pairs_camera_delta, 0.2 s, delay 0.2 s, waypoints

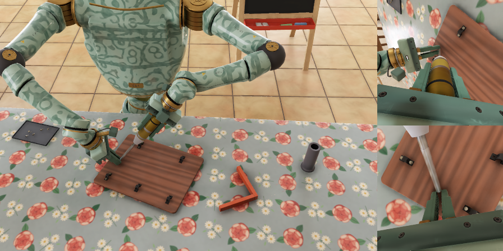R -251 119 1277, 46 54 71, 27 67 -69, 8. L -140 16 1217, -62 67 40, 78 53 33, 37. Base. Camera 1012, -1 -71 -71

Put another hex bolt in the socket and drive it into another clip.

R: position x=-1 y=-2 z=-2 rotation rx=+0.4 ry=+0.2 rz=-0.1 grip=+2 | L: position x=+0 y=-1 z=+0 rotation rx=+0.4 ry=+0.4 rz=-0.1 grip=-10 | base forward=+0 left=+0 turn_left=+0.0
